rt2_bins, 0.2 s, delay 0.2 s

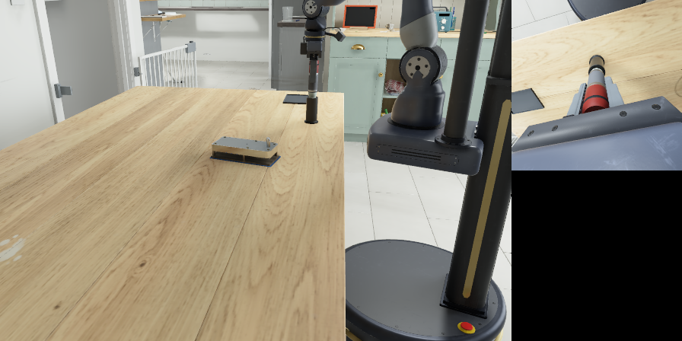R 408 -32 153, 0 0 -100, -37 93 0, 31. Base. Camera -123 1369 429, 44 -82 -38, -88 -47 0

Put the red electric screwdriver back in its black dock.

0 128 128 128 128 128 128 255 128 128 128
